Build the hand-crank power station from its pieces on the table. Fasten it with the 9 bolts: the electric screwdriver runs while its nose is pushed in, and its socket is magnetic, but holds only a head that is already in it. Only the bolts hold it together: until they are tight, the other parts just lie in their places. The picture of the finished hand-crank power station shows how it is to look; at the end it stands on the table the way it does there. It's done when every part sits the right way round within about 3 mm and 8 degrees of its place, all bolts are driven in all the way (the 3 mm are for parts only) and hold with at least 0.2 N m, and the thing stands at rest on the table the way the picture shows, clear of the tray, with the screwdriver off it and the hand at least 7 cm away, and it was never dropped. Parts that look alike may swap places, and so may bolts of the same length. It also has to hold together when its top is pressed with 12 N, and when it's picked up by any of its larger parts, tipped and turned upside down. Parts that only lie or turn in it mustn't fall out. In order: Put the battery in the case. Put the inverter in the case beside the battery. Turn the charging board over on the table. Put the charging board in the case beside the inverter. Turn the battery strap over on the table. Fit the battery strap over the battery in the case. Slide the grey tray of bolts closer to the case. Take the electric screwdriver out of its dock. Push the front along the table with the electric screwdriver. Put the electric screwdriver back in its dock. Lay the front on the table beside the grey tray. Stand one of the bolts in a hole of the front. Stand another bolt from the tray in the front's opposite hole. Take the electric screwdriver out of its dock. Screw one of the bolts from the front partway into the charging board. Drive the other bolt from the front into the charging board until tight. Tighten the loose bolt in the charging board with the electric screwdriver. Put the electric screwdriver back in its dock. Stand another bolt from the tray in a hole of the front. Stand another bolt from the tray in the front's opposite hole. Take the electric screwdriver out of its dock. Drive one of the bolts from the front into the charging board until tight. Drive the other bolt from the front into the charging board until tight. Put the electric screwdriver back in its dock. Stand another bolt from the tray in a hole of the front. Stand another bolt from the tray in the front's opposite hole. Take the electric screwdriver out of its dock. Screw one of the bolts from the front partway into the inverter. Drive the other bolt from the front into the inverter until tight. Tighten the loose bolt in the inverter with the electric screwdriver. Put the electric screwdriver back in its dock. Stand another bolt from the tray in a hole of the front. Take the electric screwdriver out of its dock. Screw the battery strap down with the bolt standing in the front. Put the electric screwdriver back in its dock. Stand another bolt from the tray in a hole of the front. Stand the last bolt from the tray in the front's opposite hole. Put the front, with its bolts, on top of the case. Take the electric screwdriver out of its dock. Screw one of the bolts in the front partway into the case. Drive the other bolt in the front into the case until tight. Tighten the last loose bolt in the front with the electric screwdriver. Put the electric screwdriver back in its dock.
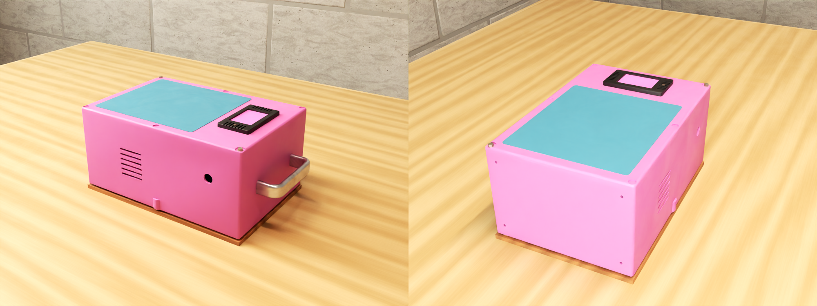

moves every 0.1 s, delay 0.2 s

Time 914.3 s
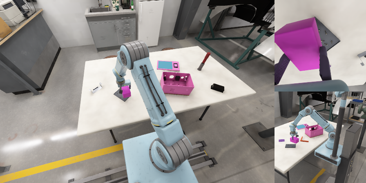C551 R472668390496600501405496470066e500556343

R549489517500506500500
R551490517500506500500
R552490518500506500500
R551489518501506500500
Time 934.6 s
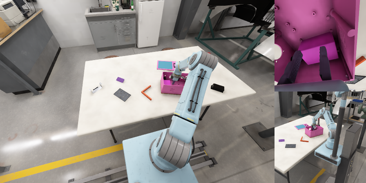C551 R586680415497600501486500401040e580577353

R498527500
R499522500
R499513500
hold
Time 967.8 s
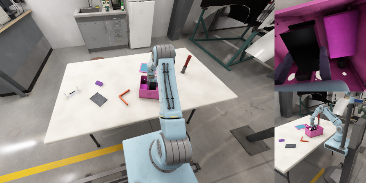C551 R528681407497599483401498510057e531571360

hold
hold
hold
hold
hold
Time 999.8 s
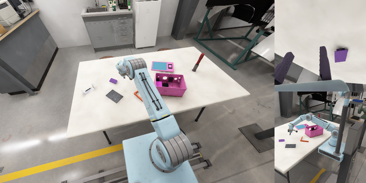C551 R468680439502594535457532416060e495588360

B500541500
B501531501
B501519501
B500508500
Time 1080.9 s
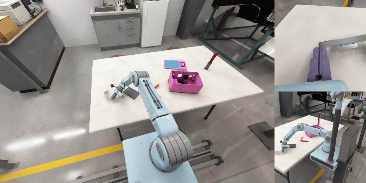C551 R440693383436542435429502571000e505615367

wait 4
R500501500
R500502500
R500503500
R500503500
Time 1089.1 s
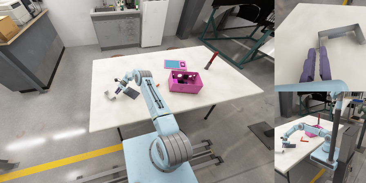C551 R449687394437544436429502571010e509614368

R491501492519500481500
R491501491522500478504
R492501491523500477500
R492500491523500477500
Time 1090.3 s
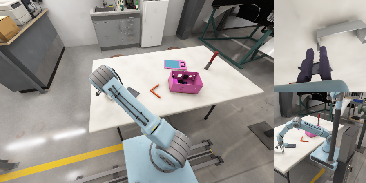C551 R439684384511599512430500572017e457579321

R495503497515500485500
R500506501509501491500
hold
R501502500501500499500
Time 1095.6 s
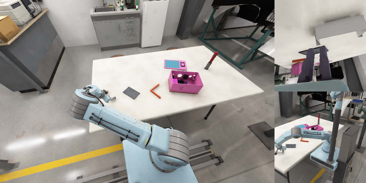C551 R438687382536586537430499571013e444593305

R504509505
R503508504
R503509504
R504509504
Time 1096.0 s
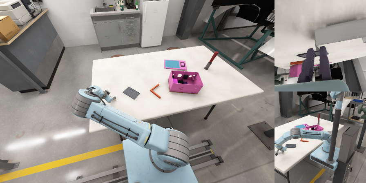C551 R440692385536586536429500571013e444596308

R504509504
R503508504
R504508504
R504509504
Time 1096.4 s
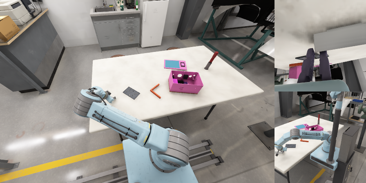C551 R442695386536586536429500571013e445598310

R503508503
hold
hold
hold
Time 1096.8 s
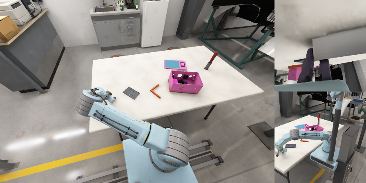C551 R443698388536586536429500571013e445601311

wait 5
R500500500500500500487
hold
hold
hold
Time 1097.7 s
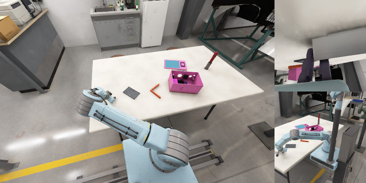C551 R443698388536586536429500571003e445601311

hold
hold
hold
hold
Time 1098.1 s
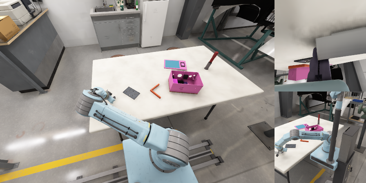C551 R443698388536586536429500571000e445601311

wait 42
R500494500499500501500
R500484499498500503500
R500483499492500508500
R500492498485500515500
R500499499480500521500
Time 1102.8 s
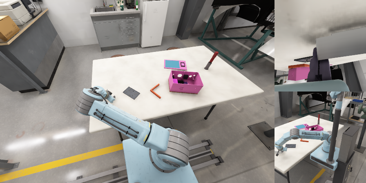C551 R443694387531590532429500571000e448593314

R500500497477500523500e549475555
R499500497476500525500
R498501498476500525500e555496554
R499499499476500525500
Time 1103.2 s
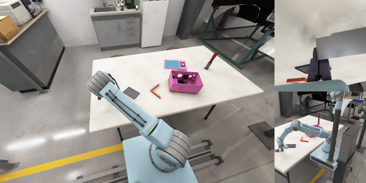C551 R443693386505600506429500571000e467582336

R498499497475500525500
R499498498475501525500
R499497498476501525500
R499498498478500523500
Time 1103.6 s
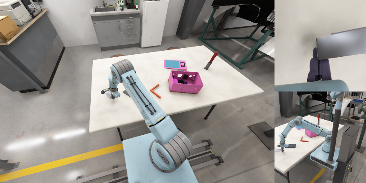C551 R442693385470591471430500571000e490588356

R500502499482500520500
R500508499487500514500
R500512499492500508500
R499510499
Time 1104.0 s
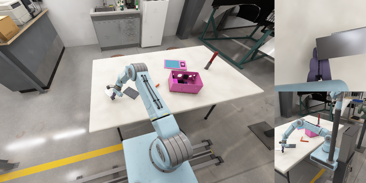C551 R442694384446566448430499572000e504603365

R500505500
hold
hold
hold
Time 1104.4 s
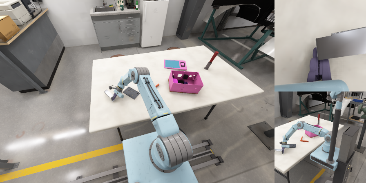C551 R442697384443561445430499572000e505607366

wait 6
R500499500
R500497500
hold
hold
hold
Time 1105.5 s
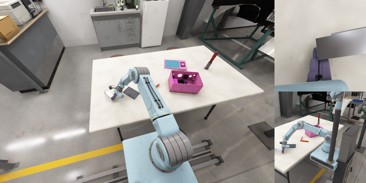C551 R442696384443561445430499572000e505606366

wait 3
R500501500
R500502501
R500503501
R500502500
R500500500
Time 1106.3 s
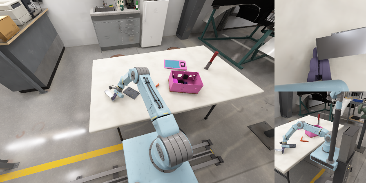C551 R442697384443561445430499572000e505607366

hold
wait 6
R500500500500500500514
R500500500500500500504
hold
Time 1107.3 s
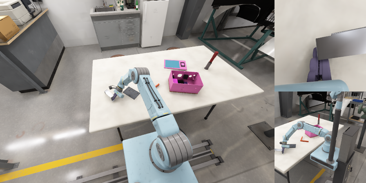C551 R442697385443561445430499572005e505607366

hold
hold
R499500501
R499499503
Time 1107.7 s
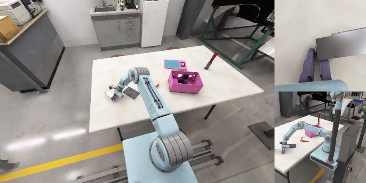C551 R442697385443561445430499572010e505607366

R501497505
R504494506
R507492507
R509491508
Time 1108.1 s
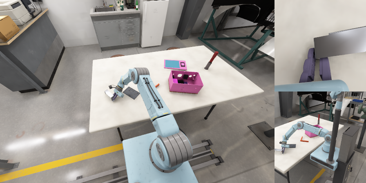C551 R443695386443561445430499572010e505607366

R510489510
R511487512
R513486514
R513487513
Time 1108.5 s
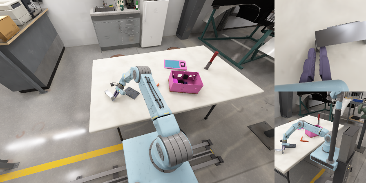C551 R447691391443561445430499572010e508605367

R509492508
hold
hold
hold
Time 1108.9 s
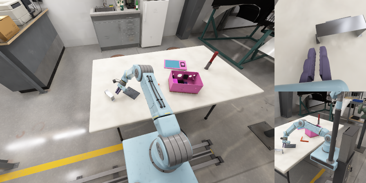C551 R451687394443561445430499572010e510604367

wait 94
R499500500500501500503
R498499500499504495500
R496499501498507489506
R493498501498512483500
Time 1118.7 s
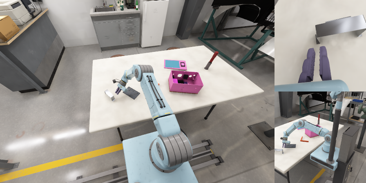C551 R450687394443562446432502573014e509603367

R493497501498516479506
R493496501498519477500
R492496502498521476506
R492496502499522477500
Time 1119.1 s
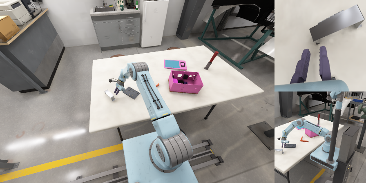C551 R447686395453576455453522586023e499594362

R491495502500523478505
R492496503502523479500
R491496503503524480506
R492497502503525481500
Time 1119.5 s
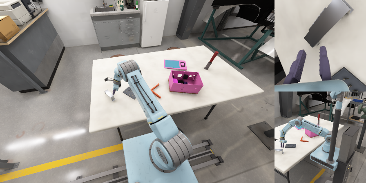C551 R444684396467589469494531595032e485588353

R492496503504526482506
R492495502506526484500
R491495502507526485505
R492495502507526486500
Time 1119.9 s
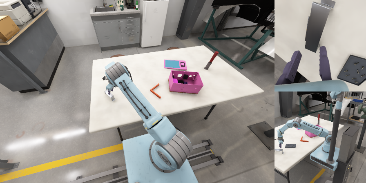C551 R440682397483597484537521590043e472586342

R492496502508524487503
R495502501507519491500
R497508501505512494500
R500507502503506497500
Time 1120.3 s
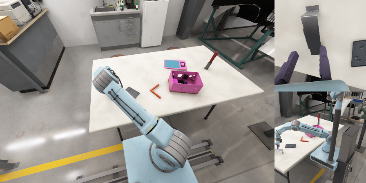C551 R437681398498600499570502571049e461589332

hold
hold
hold
hold
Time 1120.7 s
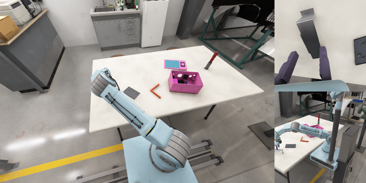C551 R437683398500600501572500569049e459591331

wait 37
R499505500
R499511500
R499513500
R500511500
R500509499
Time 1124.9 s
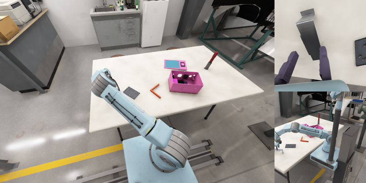C551 R437686398500600501572500569049e459593331

R500508499
R500505499
R500503500
hold
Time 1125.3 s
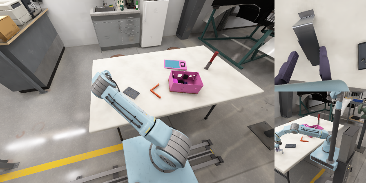C551 R436689398500600501572500569049e459595332

hold
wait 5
R500500500500500500460
R500500500500500500460
R500500500500500500460
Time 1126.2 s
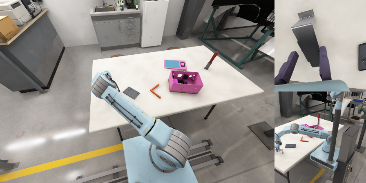C551 R436690398500600501572500569049e459595332

R500500500500500500463
hold
hold
hold
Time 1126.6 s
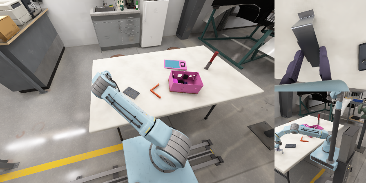C551 R436690398500600501572500569036e459595332

hold
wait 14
R500495500
R500486500
R503476500500498500500
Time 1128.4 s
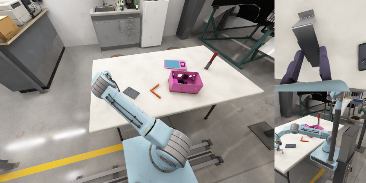C551 R437689398500600501572500569036e459595332

R510470502500495500500
R523472505499491500500
R538478508499485500500
R548484510500480500500
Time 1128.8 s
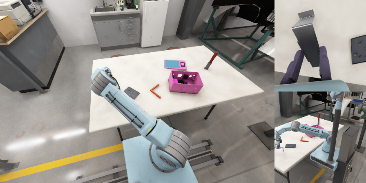C551 R444677399500600500564500577036e462585331

R552487510500478500500
R554490510499478500500
R554492510499478500500
R554492510500478499500
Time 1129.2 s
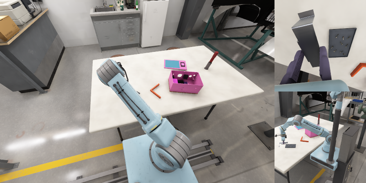C551 R466672403500600500536500593036e474573337

R555491510500478499500
R554491511500478500500
R553490511500478500500
R553490510499478500500
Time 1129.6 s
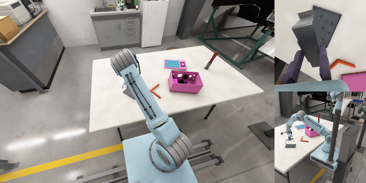C551 R487669407500600501507499600036e490566344

R553490510499478500500
R554490511500478500500
R553490510500478500500
R553492510500478500500
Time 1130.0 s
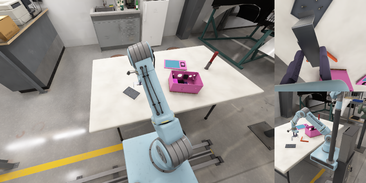C551 R510664412500600500474500597036e507561349

R555492510500478500500
R555491510500478500500
R554490510500478500500
R554491510500478500500
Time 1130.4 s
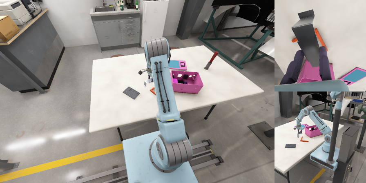C551 R537660417500600500440500580036e525559352

R554490509500478500500
R554490509500479500500
R554491511500478500500
R554492511500478500500
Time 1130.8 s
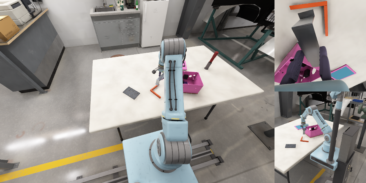C551 R560656421500600500418500557036e542560354

R552491510500478500500
R550491509500478500500
R550493509500479500500
R543499508500483500500
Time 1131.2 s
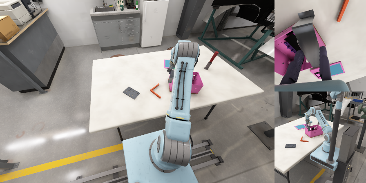C551 R580653424500600499405500530036e558566355

R526508506500489500500
R510512503500494500500
R503508501
hold
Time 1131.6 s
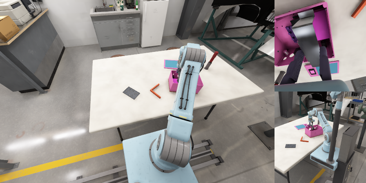C551 R593655427500600499401500512036e567573356

hold
hold
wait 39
R500502500
R500509500
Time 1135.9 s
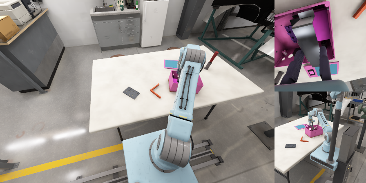C551 R593656427500600499401500512036e567573357

R501517500
R501520501
R501520501
R500519500501500501500
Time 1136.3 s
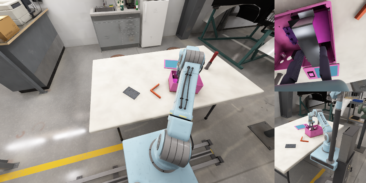C551 R593662427500600499401500512036e567577358

R500518499
R500516499
R500515499
R500513499
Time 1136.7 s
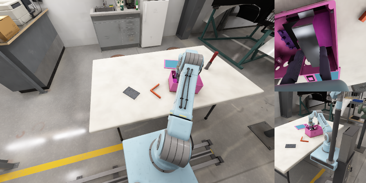C551 R593670427499600500401499512036e569581359

R501514500
R500515501
R500514501
R500513501
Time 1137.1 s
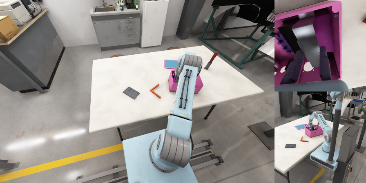C551 R593676427499600500401499512036e569585360

R500514501
R500514501
R500512501
R500507500
